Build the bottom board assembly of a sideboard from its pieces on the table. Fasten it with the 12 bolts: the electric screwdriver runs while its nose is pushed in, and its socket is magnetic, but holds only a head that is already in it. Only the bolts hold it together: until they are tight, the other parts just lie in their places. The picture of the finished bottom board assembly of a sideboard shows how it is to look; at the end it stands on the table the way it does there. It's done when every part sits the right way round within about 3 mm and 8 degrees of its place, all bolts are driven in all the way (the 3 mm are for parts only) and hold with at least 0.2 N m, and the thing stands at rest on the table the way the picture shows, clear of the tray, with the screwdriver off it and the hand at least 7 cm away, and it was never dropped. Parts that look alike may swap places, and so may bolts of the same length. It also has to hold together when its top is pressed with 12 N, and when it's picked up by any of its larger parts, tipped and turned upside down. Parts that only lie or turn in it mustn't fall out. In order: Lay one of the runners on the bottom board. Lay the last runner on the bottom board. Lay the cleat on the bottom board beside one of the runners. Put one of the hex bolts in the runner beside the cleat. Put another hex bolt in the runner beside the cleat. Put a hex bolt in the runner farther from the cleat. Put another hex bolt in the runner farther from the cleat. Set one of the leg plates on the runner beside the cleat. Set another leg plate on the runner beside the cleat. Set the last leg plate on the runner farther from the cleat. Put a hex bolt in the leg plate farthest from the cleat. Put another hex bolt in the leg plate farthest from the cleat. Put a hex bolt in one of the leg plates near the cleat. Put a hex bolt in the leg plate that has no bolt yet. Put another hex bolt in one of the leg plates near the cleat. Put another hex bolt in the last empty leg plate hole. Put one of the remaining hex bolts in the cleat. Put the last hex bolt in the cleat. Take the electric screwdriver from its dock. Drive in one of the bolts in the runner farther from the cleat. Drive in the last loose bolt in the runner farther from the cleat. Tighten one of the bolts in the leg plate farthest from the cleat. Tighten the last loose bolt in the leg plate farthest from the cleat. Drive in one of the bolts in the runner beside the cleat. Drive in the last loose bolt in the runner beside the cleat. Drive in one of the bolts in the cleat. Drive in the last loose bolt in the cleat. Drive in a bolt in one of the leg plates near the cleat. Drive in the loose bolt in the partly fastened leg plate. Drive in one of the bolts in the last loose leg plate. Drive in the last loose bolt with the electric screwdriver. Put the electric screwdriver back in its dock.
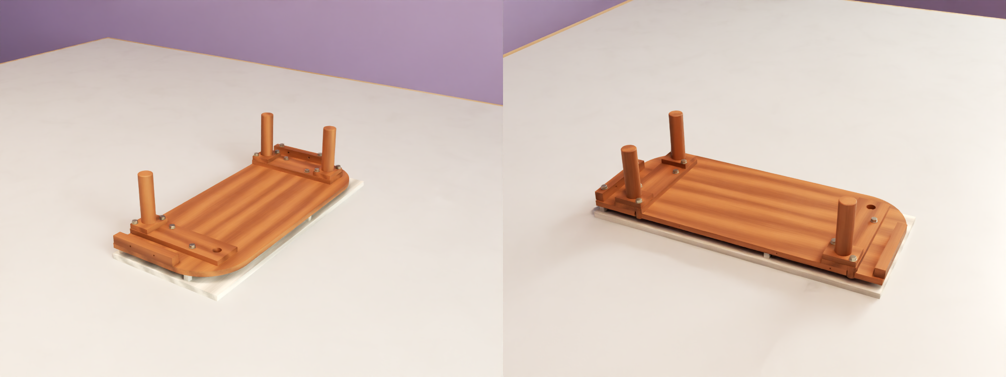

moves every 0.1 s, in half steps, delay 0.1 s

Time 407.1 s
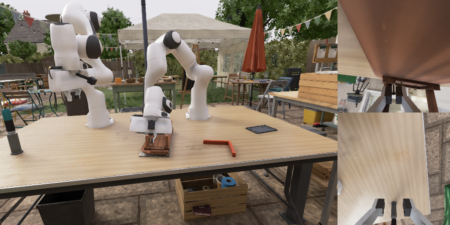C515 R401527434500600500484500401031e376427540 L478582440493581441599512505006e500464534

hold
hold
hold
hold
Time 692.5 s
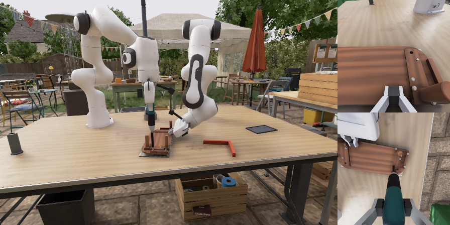C515 R481541437500600500505500400032e406438514 L500584477415552510513501599000e551447514

hold
hold
hold
hold
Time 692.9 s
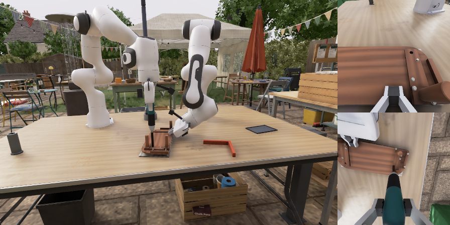C515 R481541437500600500505500400032e406438514 L500584477415552510513500599000e551447514

hold
hold
hold
hold
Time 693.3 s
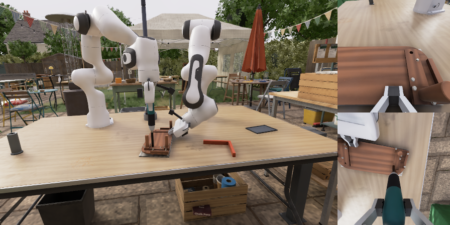C515 R481541437500600500505500400032e406438514 L500584477415552510513501599000e551447514

hold
hold
hold
hold
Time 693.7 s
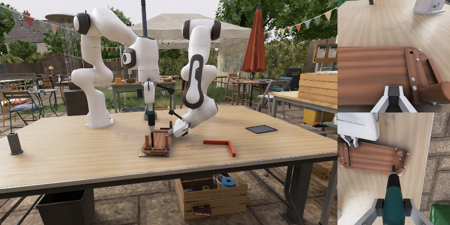C515 R481541437500600500505500400032e406438514 L500584477415552510513501599000e551447514

hold
hold
R498506501
R498504501
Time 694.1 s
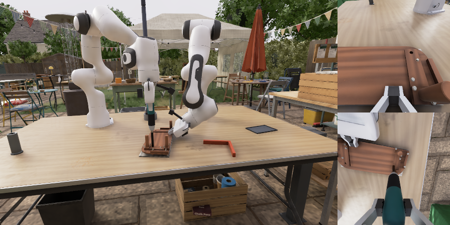C515 R481541437500600500505500400032e406438514 L500584477415552510513500599000e551447514

R498498501
R498488501
R498476501
R500458500
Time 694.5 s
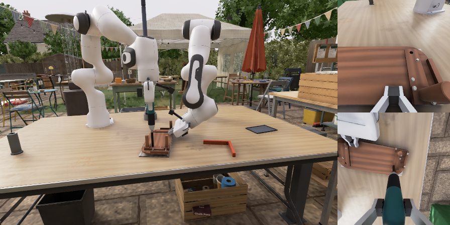C515 R480540437501600499505499400032e405437515 L500584477415552510513500599000e551447514

R502442499
R501430497
R508430493
R518442487
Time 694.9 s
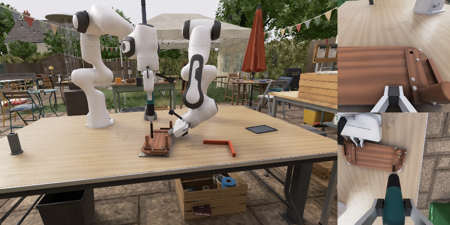C515 R481527437500600500505500400032e403435518 L500584477415552510513500599000e551447514

R532468480
R544492473
R541508475
R529508482
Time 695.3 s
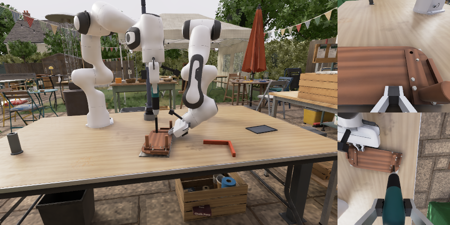C515 R488522433500600500505500400032e406437515 L500584477415552510513500599000e551447514

R515500489
hold
hold
hold
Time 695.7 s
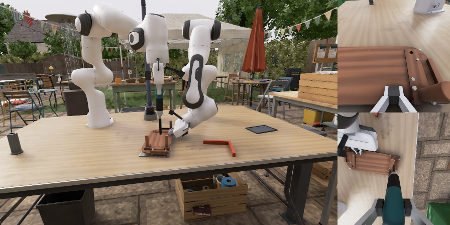C515 R491523431500600500505500400032e408440512 L500584477415552510513500599000e551447514

hold
hold
R500500500
hold
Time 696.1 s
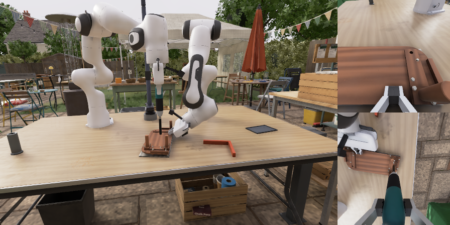C515 R491523431500600500505500400032e408439512 L500584477415552510513500599000e551447514

hold
hold
hold
hold
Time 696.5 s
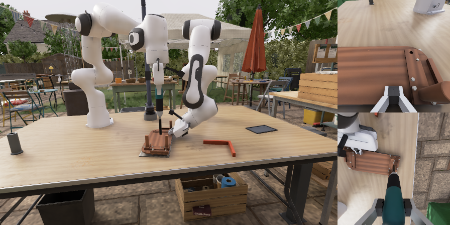C515 R491523431500600500505500400032e408439512 L500584477415552510513500599000e551447514

hold
hold
hold
hold
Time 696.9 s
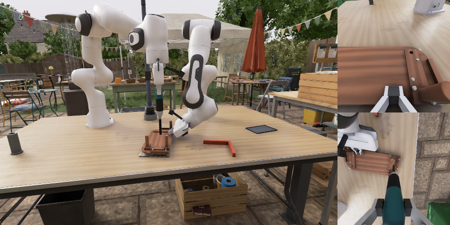C515 R491523431500600500505500400032e408439512 L500584477415552510513500599000e551447514

hold
hold
hold
hold
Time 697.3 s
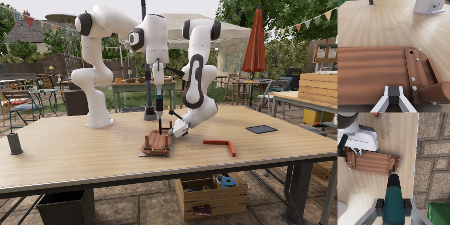C515 R491523431500600500505500400032e408439512 L500584477415552510513500599000e551447514

hold
R500500500
R500506500
R500520500
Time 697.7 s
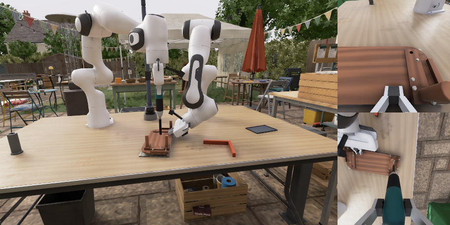C515 R491523431500600500505500400032e408439512 L500584477415552510513500599000e551447514

R500540500
R500550500501500497500
R500548500
R497534499
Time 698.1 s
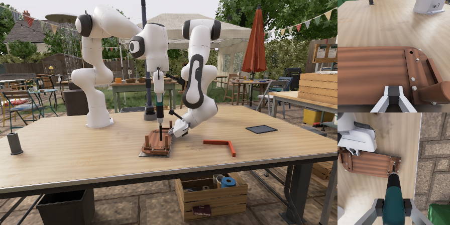C515 R491532431501600500505500400032e409441511 L500584477415552510513500599000e551447514

R496526500
R495516498
R496510497
hold
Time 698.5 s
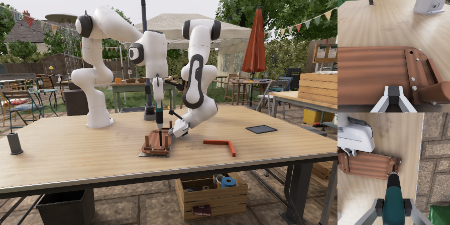C515 R490537431501600500505500400032e410442509 L500584477415552510513500599000e551447514

R501500497
R501500497
hold
R501500502
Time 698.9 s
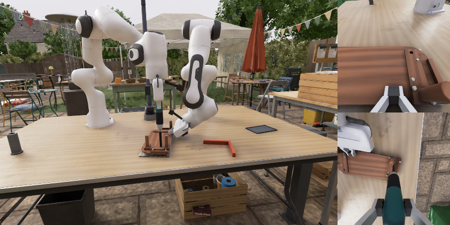C515 R490537430501600500505500400032e410442509 L500584477415552510513500599000e551447514

R499500503
hold
R498500501
R497500499
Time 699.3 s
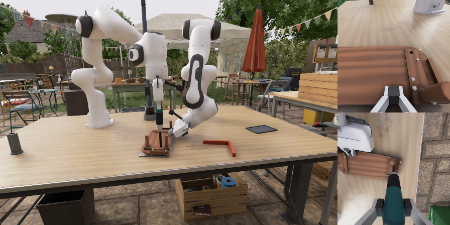C515 R490538431501600500505500400032e410442509 L500584477415552510513500599000e551447514

hold
hold
R502498499
hold
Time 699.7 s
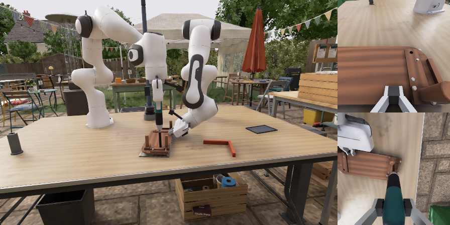C515 R489538431501600500505500400032e410442509 L500584477415552510513500599000e551447514

R503500501
hold
R504498503
R505498502
